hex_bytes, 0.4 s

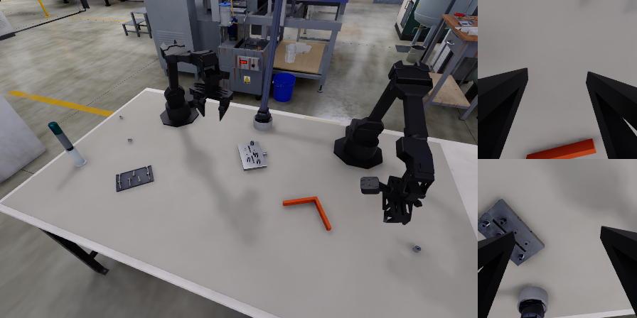R -107 480 709, -4 100 1, -92 -4 39, 66. L 456 655 394, 1 100 5, -33 5 -94, 45. Camera 738, -1 71 71, 100 2 0

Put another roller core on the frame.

800800800800800800000C1E98C8967A27FB5AA518
